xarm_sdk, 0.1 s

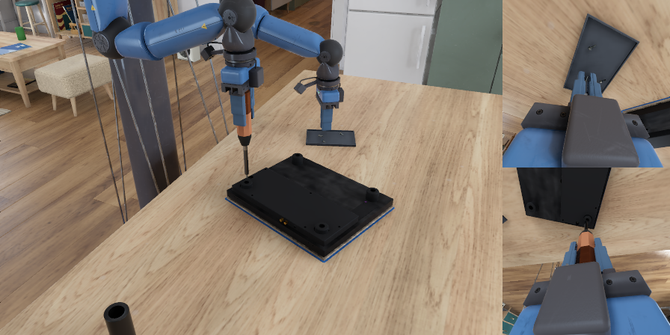R 384 -144 225, 1 1 -100, 18 -98 -1, 31. L 397 254 40, 1 0 -100, 63 -77 0, 9. Base. Camera 923 -855 638, -51 69 -52, 82 58 -4
right.set_servo_cartesian([384.2, -143.9, 225.1, -179.4, -0.5, 10.3])
right.set_gripper_position(284)
left.set_servo_cartesian([397.4, 253.6, 40.4, 179.8, -0.6, 39.4])
left.set_gripper_position(83)
base.move(0.0, 0.0, 0.0)

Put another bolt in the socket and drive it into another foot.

right.set_servo_cartesian([384.3, -143.5, 226.2, -179.4, -0.5, 10.3])
right.set_gripper_position(0)
left.set_servo_cartesian([397.2, 253.7, 40.5, 179.8, -0.6, 39.4])
left.set_gripper_position(87)
base.move(0.0, -0.1, 0.0)
